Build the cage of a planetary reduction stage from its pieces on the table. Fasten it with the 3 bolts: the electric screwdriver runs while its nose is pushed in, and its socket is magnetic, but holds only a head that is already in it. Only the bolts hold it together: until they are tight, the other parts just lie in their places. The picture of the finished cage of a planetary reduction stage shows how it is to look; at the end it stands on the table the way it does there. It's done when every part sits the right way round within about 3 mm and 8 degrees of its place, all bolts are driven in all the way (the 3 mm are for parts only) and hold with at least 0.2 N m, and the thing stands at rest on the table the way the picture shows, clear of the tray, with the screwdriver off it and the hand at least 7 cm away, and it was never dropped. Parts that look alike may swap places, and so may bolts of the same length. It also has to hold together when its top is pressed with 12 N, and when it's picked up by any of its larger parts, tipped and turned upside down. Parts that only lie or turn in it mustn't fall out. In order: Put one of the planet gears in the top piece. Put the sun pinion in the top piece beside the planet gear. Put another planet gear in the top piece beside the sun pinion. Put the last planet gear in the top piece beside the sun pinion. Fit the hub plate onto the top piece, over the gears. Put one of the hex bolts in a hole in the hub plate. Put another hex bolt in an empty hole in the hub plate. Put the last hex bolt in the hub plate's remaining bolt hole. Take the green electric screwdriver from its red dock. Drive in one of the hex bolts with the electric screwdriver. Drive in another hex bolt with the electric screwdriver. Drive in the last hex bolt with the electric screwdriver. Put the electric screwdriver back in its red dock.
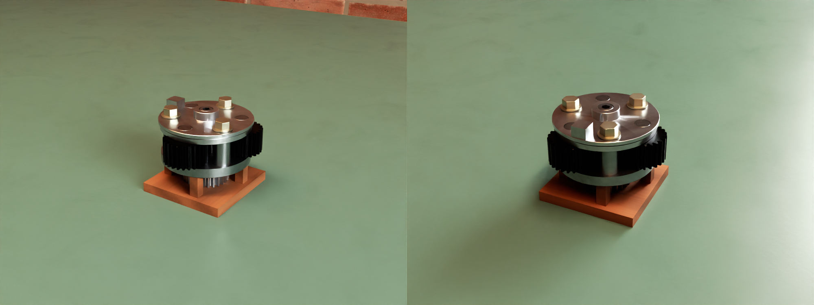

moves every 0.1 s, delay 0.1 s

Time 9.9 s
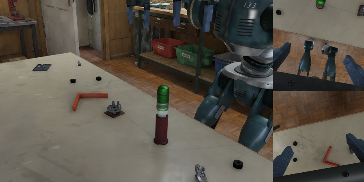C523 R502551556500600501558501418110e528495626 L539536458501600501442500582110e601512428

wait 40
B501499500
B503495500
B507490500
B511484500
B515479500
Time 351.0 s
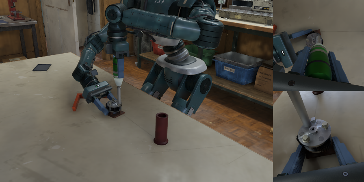C523 R477620486563550441432500427055e446581592 L483583484501600500534500406037e552544460

hold
hold
hold
hold
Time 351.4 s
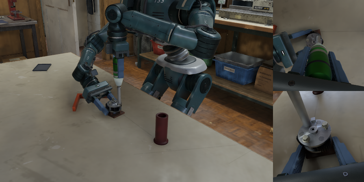C523 R477620486563550441432500427055e446581592 L483583484501600501534500406037e552548460

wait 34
L500504500
L500503500e501497499
L500499500
L500494500e501490499
L499489502e499486499
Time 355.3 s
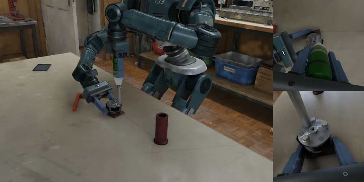C523 R477620486564550441432500427055e446581592 L483582484501600501534500406037e552546460

L497484504e496482499
L492485508
L487489511e485488502
L486495513e485487503
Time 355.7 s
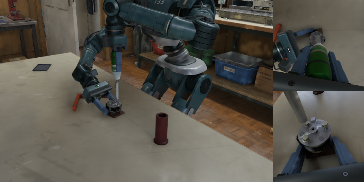C523 R477620486564550441432500427055e446582592 L481577486501600501534501406037e550541460

Re501499500 L488500511
L493504507e492497502
Re497505502 L496504504
Le500495500
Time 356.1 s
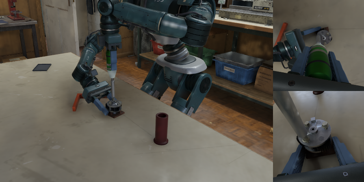C523 R477620486564550441432500427055e447580592 L476578490501600501534500406037e544538461

Re498504501
Le501496500
Re498503501
Le501497500
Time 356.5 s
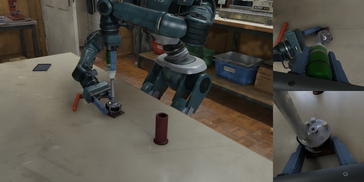C523 R477620486564550441432500427055e447580592 L476578490501600501534501406037e544538461

Re497504501
Le501496500
Re497504501
Le501496500
